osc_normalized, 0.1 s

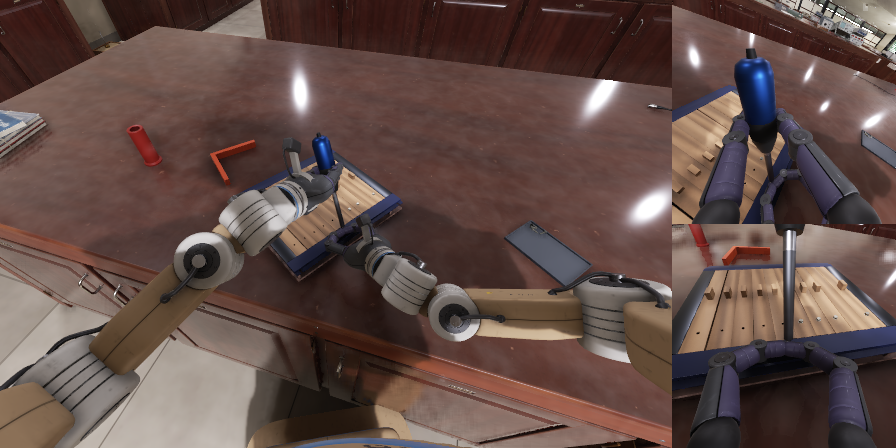R 510 -79 30, 85 32 -41, 35 -94 0, 0, tips 0 -4 130, 0 5 130. L 546 -78 173, 75 -59 -29, -49 -79 37, 24, tips 0 -6 151, 0 -46 156. Base. Head -8 50. Camera 103 -12 547, 63 -9 -77, -14 -99 0

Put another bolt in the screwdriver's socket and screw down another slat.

[0.000, 0.000, 0.000, 0.000, 0.000, 0.000, 1.00, 0.000, 0.000, 0.000, 0.000, 0.000, 0.000, 0.005, 0.002, 0.008, 0.000, 0.000, 0.000, 0.86, 0.000, 0.000, 0.000, 0.000, 0.000, 0.000, 0.000, 0.000, 0.000, 0.000, 0.000]
